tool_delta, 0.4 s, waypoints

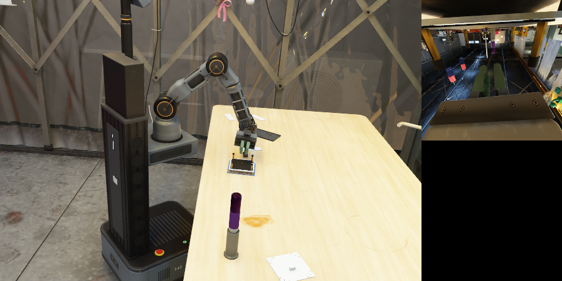R 190 761 1598, -14 19 -97, 98 14 -12, 12. Base. Camera 1613, 2 41 91, 100 -5 0

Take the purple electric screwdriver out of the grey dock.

R464495494500500500500 B500500500
